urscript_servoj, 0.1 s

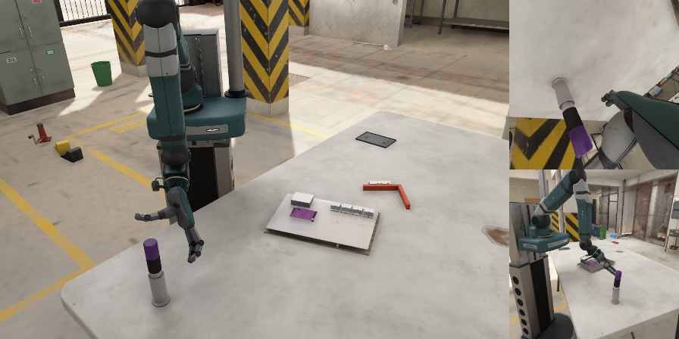R joints -5 43 137 -53 -117, 551 9 172, 85 -46 -25, 21 74 -64, 96, tips 15 -36 106, 21 130 107, 4 130 108. Torso joints 716. Base. Camera 1380 268 815, -88 -3 -48, -1 100 -4
servoj([-0.0937, 0.7433, 2.3831, -0.9249, -2.0354])
rq_move(0)
set_thumb([0.015, -0.036, 0.106])
set_index([0.021, 0.130, 0.107])
set_middle([0.004, 0.130, 0.108])
set_torso([0.716])
set_base([0.000, 0.000, 0.0000])

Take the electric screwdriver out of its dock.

servoj([-0.0789, 0.7537, 2.3575, -0.9077, -2.0396])
set_thumb([0.015, -0.036, 0.107])
set_base([0.000, 0.000, 0.0005])
